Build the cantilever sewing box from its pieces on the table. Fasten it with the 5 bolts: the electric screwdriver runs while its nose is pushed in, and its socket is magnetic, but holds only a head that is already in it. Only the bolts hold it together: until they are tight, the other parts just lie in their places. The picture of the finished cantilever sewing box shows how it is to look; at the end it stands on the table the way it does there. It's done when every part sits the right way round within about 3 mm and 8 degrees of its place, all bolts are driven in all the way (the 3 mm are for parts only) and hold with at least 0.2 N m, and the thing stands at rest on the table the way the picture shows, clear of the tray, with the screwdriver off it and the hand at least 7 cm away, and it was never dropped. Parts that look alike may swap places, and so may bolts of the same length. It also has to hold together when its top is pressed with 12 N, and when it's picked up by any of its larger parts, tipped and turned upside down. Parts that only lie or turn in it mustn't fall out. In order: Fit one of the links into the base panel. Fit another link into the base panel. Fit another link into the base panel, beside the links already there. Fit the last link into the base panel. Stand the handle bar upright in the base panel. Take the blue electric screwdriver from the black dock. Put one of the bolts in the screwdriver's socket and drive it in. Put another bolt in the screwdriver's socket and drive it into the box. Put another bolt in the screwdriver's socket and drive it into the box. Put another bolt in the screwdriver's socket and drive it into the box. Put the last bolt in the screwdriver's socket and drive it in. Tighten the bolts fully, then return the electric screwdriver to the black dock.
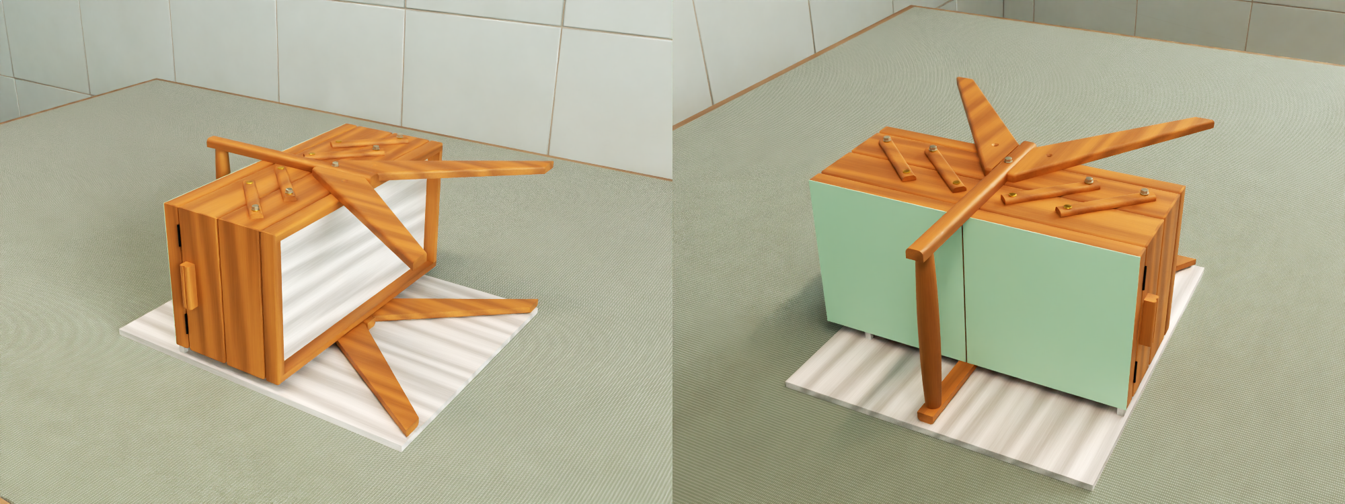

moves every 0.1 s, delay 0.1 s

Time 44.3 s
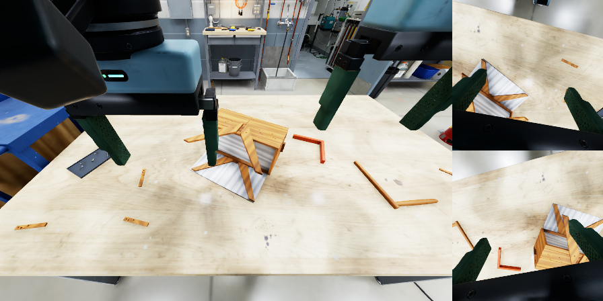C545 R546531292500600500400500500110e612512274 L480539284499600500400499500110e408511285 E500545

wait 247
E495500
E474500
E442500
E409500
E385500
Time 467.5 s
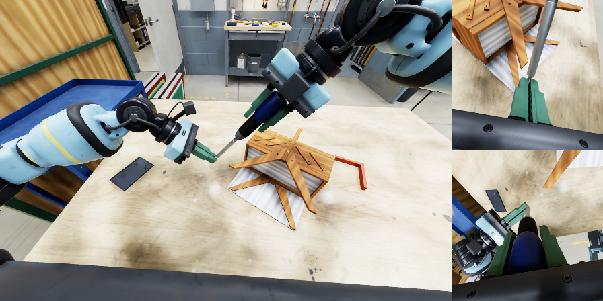C548 R515552316443582504572551454034e612522277 L491586318573568494493499400002e385561283 E503548

R499501499504494500500
R498501499510485499500e499501501 L501499500
R498501499514480499500 Le500497500
R498501499515478499500 L501498500
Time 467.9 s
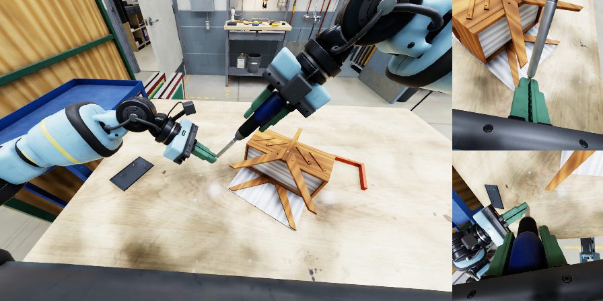C548 R515552316444583504578555470034e612522278 L491586317573568494493499400002e385561283 E503548

R499500499515478500500
R499502500515478500500
R499501500515477499500
R498501500515477499500
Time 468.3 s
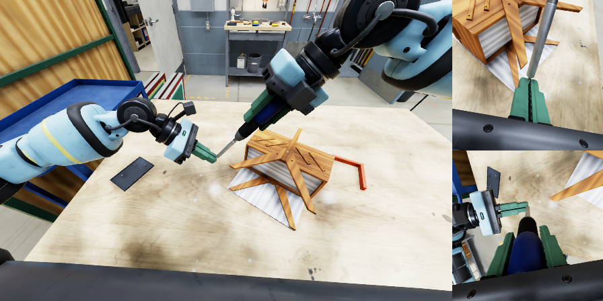C548 R515553317443582504582556510034e612525278 L492586318573568495493500400002e385560283 E503548

R499501499515478500500
R500501499515478500500
R500500500515478499500
R499500500515478499500
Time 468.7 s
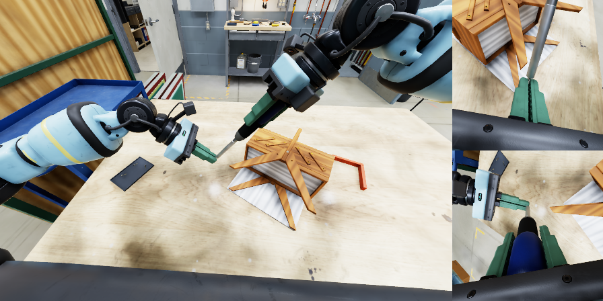C548 R515553317443582504573548549034e612528279 L492586318573568494493499400002e385560283 E503548

R499500500511484499500
R499500499505493500500
hold
hold
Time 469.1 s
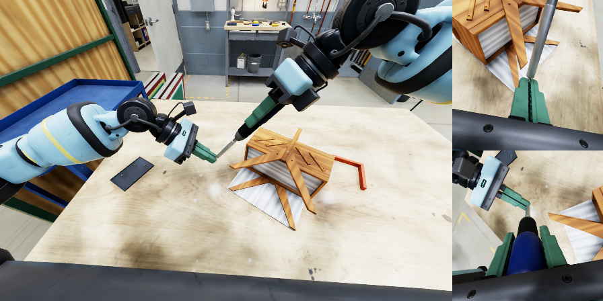C548 R515553317443582504562540567034e611530280 L492586318573568494493499400002e385560283 E503548

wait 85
L501500500500500499515
L501500500500500499510
hold
hold
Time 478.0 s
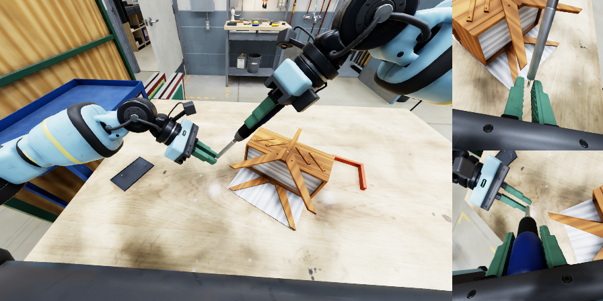C548 R515553317443582504562540567034e611530280 L492586318574567494493500400012e385561283 E503548

L499500499
R505494501 L493495500
R510487501 L486489501499499501500
R513481507498502496500 L478485503496496502500
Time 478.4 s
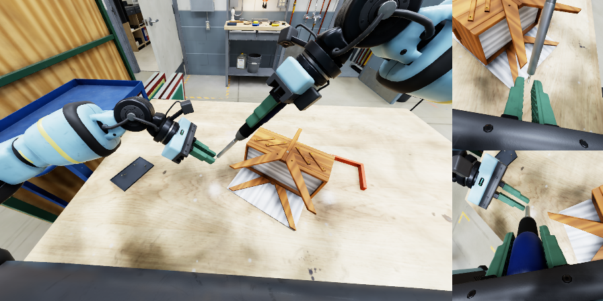C548 R516552317443582504562540567034e612530280 L490585318574567495493499400012e384560283 E503548

R515479515496506491500 L472484504492492503500
R515482524495508487500 L469487504488488504500
R513488529494510485500 L469492504485485506500
R512493532494511483500 L472496504483482507500
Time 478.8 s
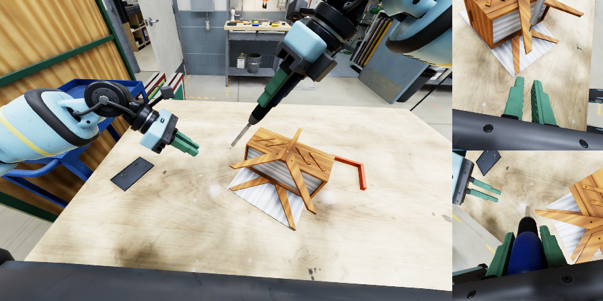C548 R523544325456590503573534559034e607522281 L478579319571570495508485401012e378556279 E503548

R511496535495512483500 L475498504482481506500
R508499536497512483500 L476500504483481506500
R507502536497512483500 L476501504484481507500
R506506532498512484500 L476502504484480507500
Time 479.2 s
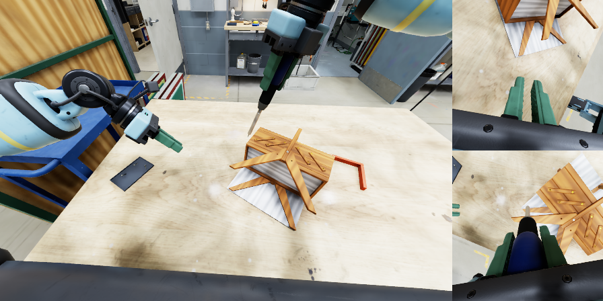C548 R527543340481598501589517543034e591514287 L467578321565576496537463415012e374552275 E503548

R505510527499511485500 L477504504484480507500
R503515519500507489500 L477504504485480507500e494491494
R502519512500504494500 L477504505486479507500
R501519506e498505502 L477504504486479506500
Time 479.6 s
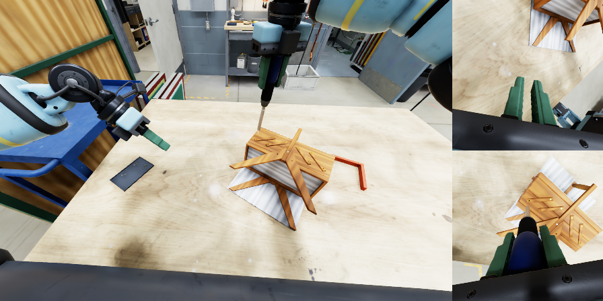C548 R529549350500600500596500529034e574514291 L455579323557582496568450446012e371547271 E503548

R500514500 L478505504487479506500
R500507498 L478506505487478507500
L479507505487478507500
L478507505488478506500
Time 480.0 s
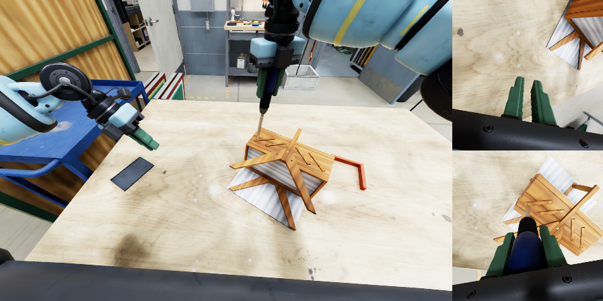C548 R529553351500600500596500529034e575515291 L447582326551586497583449477012e369546269 E503548

L478508506488477506500
L478508505489477507500
L478508504489477507500
L479509504490477506500
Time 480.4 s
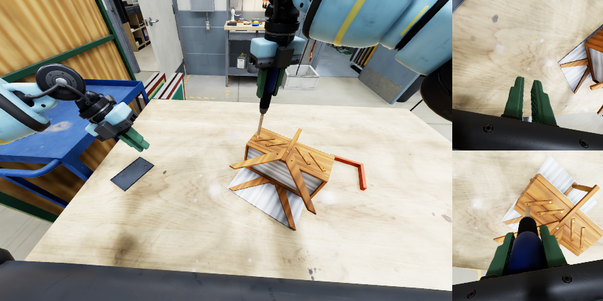C548 R529553351500600500596500529034e575515291 L437585328544590498589457516012e368545268 E503548

L479510504490477506500
L479510504491476506500
L479510505492476507500
L479511505492476506500
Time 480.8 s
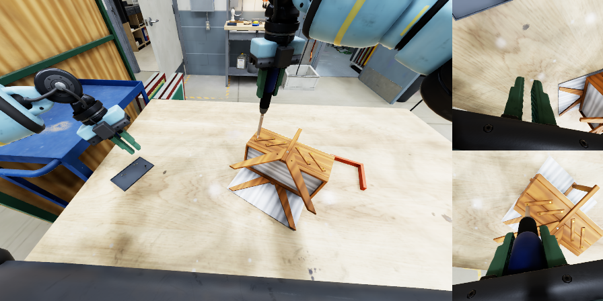C548 R529553351500600500596500529034e575515291 L428590330536593499579470553012e367545266 E503548

L479512505492476506500
L480513504492476506500e499497499
L481513503493475506500
R500499500 L481512503494475506500
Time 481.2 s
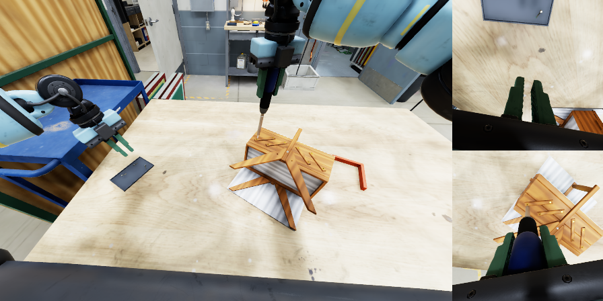C548 R529553350500600500596500529034e575514291 L419595332528596499556485582012e366544265 E503548

L481513503495475506500
L482514504495475506500
L482514506496475506500
L483515506496475506500
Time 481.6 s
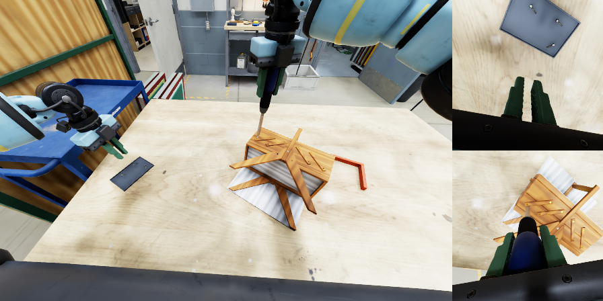C548 R529553350500600500596500529034e575515291 L410601334519598500521496598012e366545264 E503548

L483515505496475506500
L484516505497475506500
L485517505498475506500
L485519504498475506500
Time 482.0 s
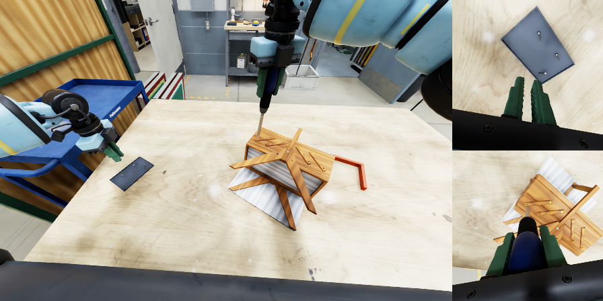C548 R529553350500600500596500529034e575515291 L403608337510599500483501599012e366547265 E503548

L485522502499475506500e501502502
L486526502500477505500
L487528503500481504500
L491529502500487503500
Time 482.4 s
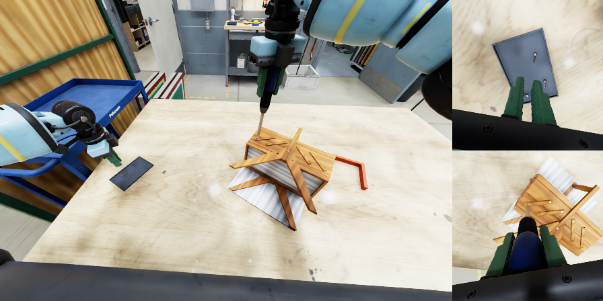C548 R529552350500600500596500529034e575514291 L396618338502600501449500586012e367548266 E503548

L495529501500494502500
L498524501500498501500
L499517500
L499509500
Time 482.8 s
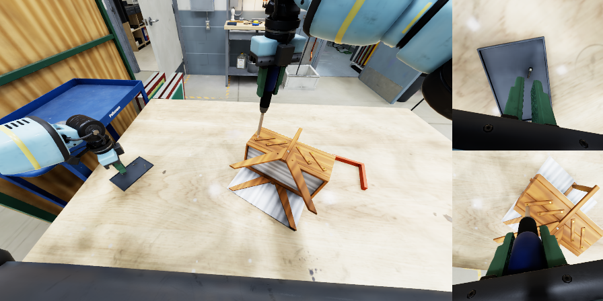C548 R529552350500600500596500529034e575514291 L394629339499600500441499581012e369552268 E503548

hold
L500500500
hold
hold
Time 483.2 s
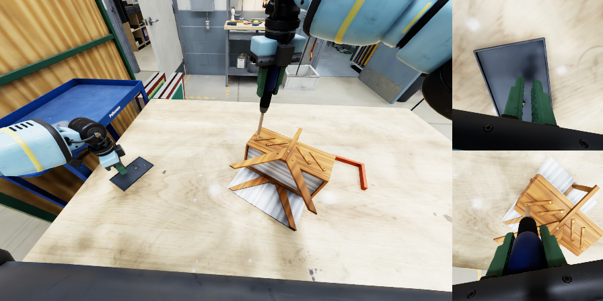C548 R529552350500600500596500529034e575514291 L394631339499600501441499581012e369553268 E503548

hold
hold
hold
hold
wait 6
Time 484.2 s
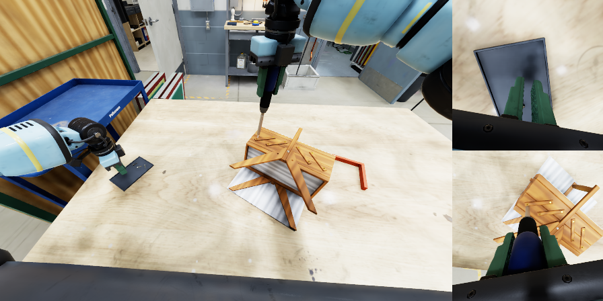C548 R529552350500600500596500529034e575514291 L394631338499600501441499581012e369553268 E503548

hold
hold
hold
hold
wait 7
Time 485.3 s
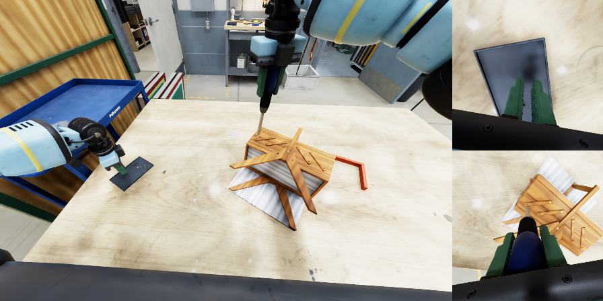C548 R529552350500600500596500529034e575514291 L394631338499600501441499581012e369553268 E503548

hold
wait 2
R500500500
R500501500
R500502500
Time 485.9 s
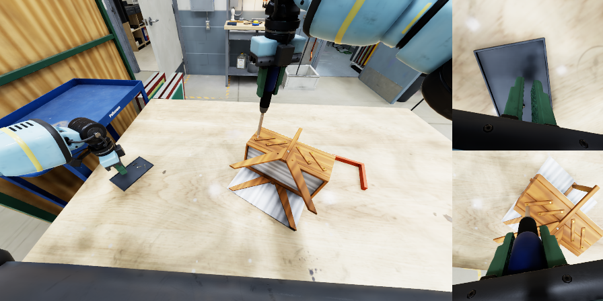C548 R529553350500600500596500529034e575514291 L394631338499600501441499581012e369553268 E503548

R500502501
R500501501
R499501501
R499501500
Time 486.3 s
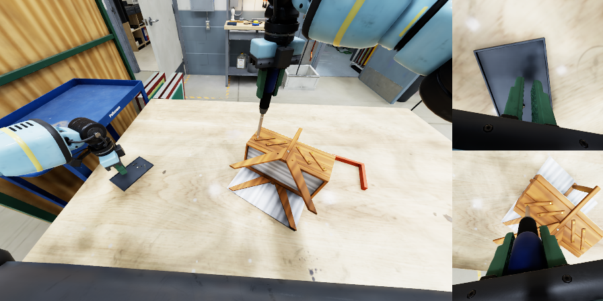C548 R529554351500600500596500529034e575515291 L394631338499600501441499581012e369553268 E503548

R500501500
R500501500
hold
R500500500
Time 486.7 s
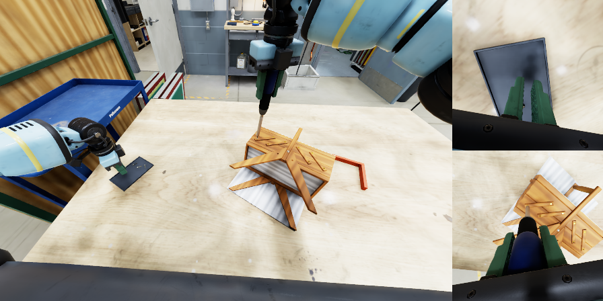C548 R529555351500600500596500529034e575515291 L394631338499600501441499581012e369553268 E503548

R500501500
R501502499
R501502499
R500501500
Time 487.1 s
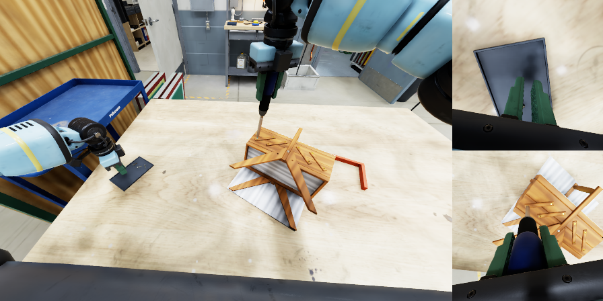C548 R529556351500600500596500529034e575516292 L394631338499600501441499581012e369553268 E503548

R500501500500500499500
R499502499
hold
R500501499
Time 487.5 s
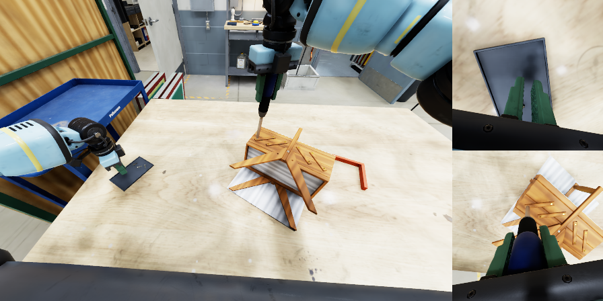C548 R529557351501600500596499529034e576516292 L394631338499600501441499581012e369553268 E503548

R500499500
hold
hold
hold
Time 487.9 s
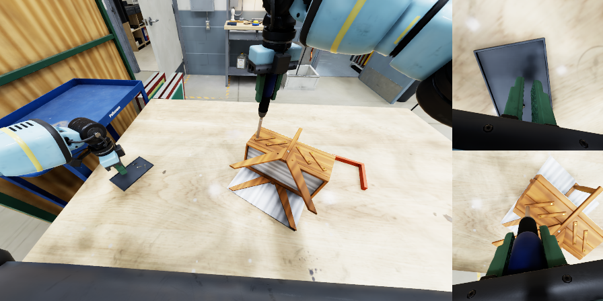C548 R529557351501600500596499529034e575516292 L394631338499600501441499581012e369553268 E503548

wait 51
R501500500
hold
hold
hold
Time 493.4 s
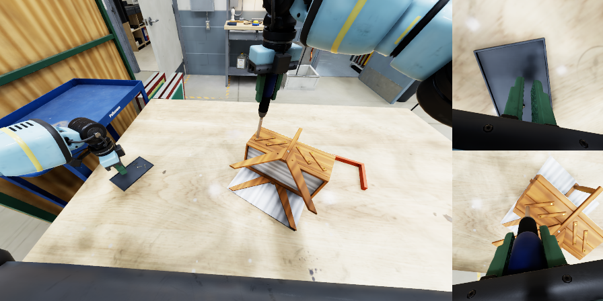C548 R529557351500600500596499529034e576516292 L394631339499600501441499581012e369553268 E503548

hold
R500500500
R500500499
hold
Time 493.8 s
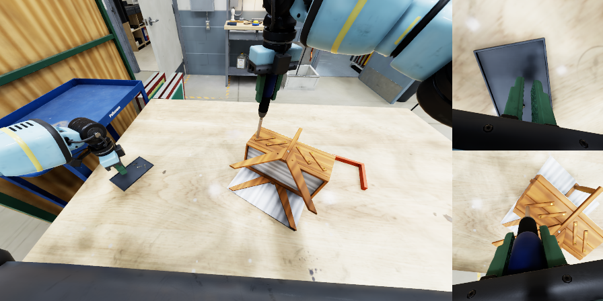C548 R529557351500600500596500529034e576517292 L394631339499600501441499581012e369553268 E503548

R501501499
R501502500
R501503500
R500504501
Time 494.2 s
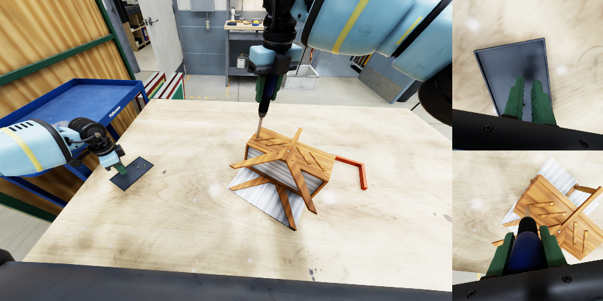C548 R529557351500600501596500529034e576517292 L394631339499600501441499581012e369553268 E503548

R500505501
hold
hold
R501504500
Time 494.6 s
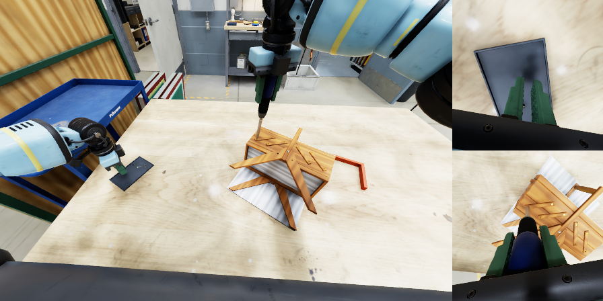C548 R529557351500600501596499529034e576517292 L394631339499600501441499581012e369553268 E503548

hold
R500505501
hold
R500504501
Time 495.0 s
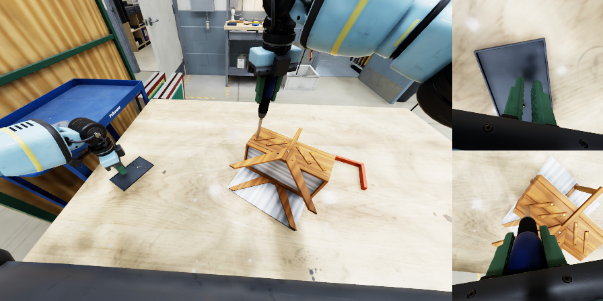C548 R529558351500600501596500529034e576517292 L394631339499600501441499581012e369553268 E503548

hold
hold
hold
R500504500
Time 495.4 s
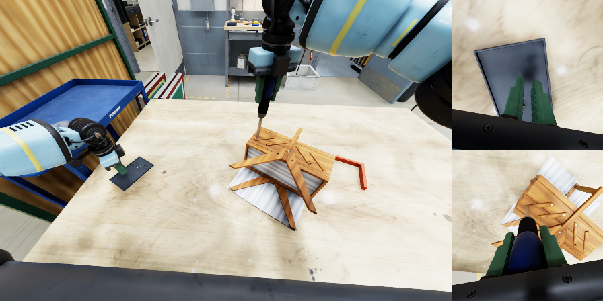C548 R529558351500600500596500529034e576517292 L394631339499600501441499581012e369553268 E503548

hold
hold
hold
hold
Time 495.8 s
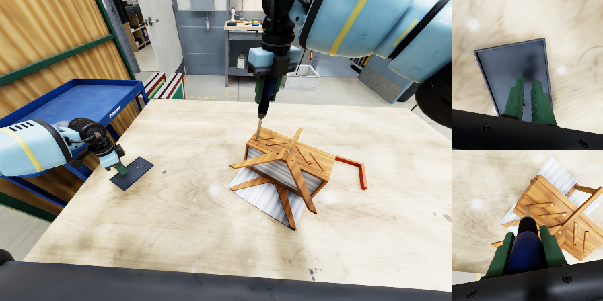C548 R529558351501600501596499529034e576517292 L394631339499600501441499581012e369553268 E503548

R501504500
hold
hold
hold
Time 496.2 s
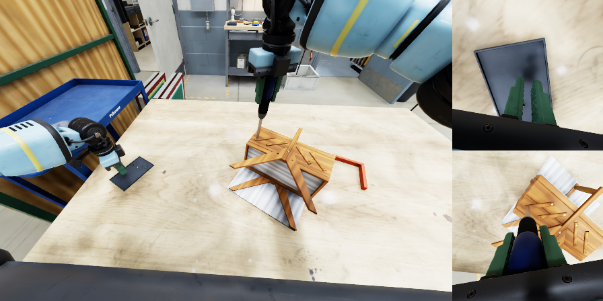C548 R529558351500600501596499529034e576517292 L394631339499600501441499581012e369553268 E503548

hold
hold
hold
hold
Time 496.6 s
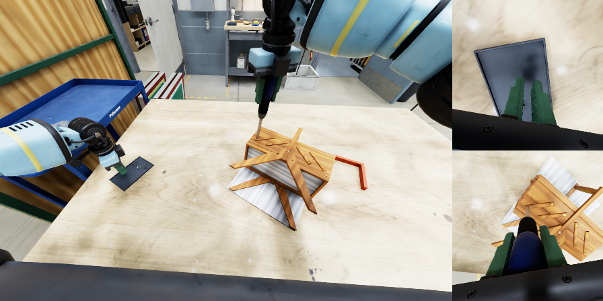C548 R529558351500600501596499529034e576517292 L394631339499600501441499581012e369553268 E503548

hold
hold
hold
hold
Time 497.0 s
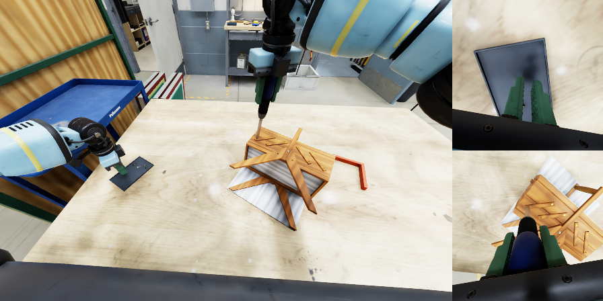C548 R529558351500600501596500529034e576517292 L394631339499600501441499581012e369553268 E503548

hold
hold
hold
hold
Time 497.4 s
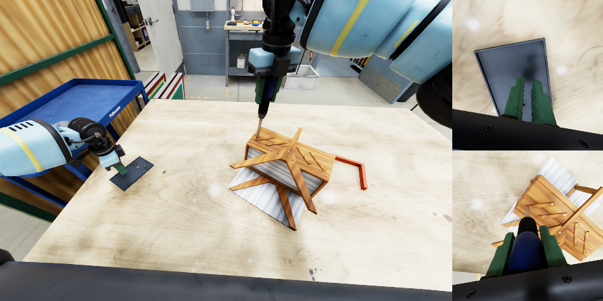C548 R529558351500600501596500529034e576517292 L394631339499600501441499581012e369553268 E503548

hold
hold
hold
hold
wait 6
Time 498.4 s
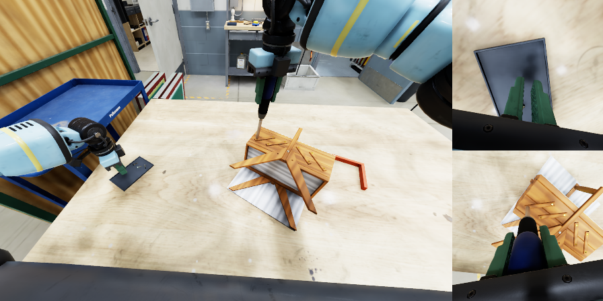C548 R529558351500600501596500529034e576517292 L394631339499600501441499581012e369553268 E503548

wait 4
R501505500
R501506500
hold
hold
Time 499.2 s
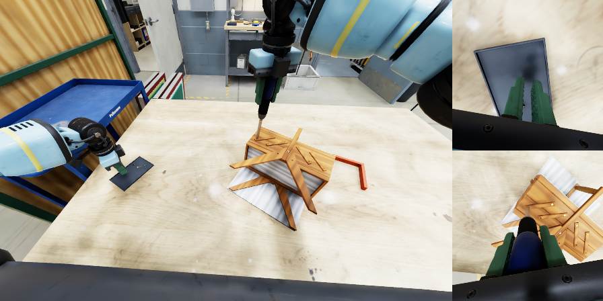C548 R529559351500600501596500529034e577517292 L394631339499600501441499581012e369553268 E503548

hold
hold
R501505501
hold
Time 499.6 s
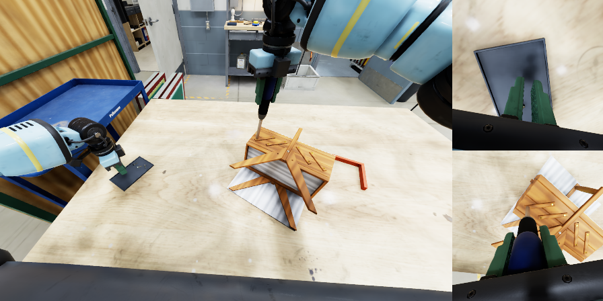C548 R529559351500600501596500529034e577517292 L394631339499600501441499581012e369553268 E503548

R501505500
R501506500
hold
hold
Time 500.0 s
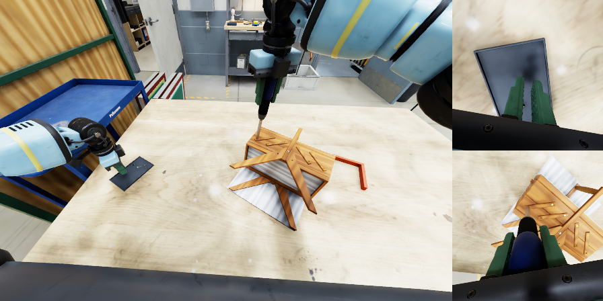C548 R529559351500600501596500529034e577518292 L394631339499600501441499581012e369553268 E503548

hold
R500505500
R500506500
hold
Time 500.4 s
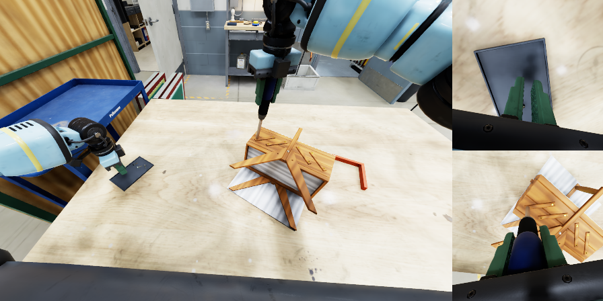C548 R529559351500600501596500529034e577518292 L394631339499600501441499581012e369553268 E503548

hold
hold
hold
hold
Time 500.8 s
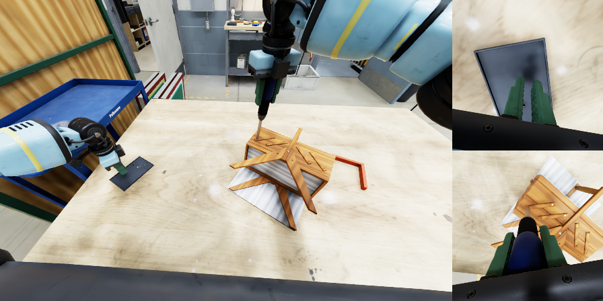C548 R529559351500600501596500529034e577518292 L394631339499600501441499581012e369553268 E503548

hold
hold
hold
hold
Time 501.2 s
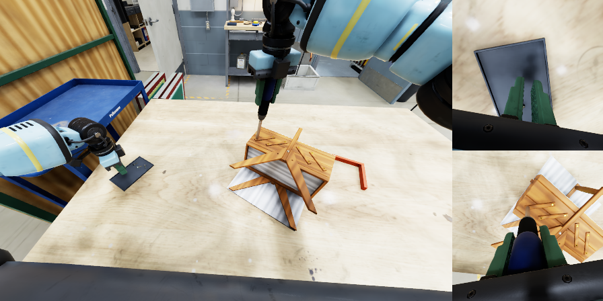C548 R529559351500600501596500529034e577518292 L394631339499600501441499581012e369553268 E503548

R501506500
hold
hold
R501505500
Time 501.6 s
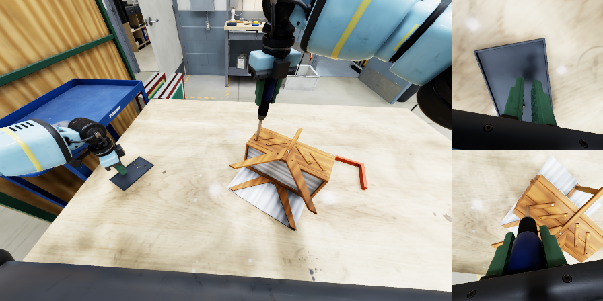C548 R529559351500600501596500529034e577518292 L394631339499600501441499581012e369553268 E503548

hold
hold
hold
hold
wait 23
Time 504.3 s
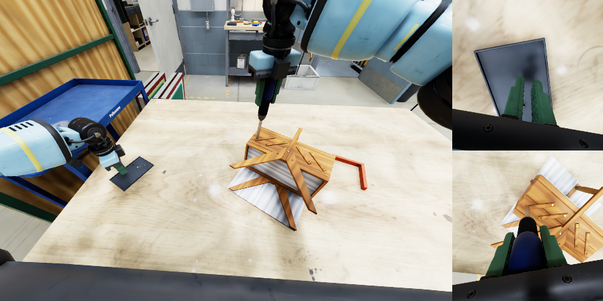C548 R529559351500600501596500529034e577518292 L394631339499600501441499581012e369553268 E503548

hold
hold
hold
hold
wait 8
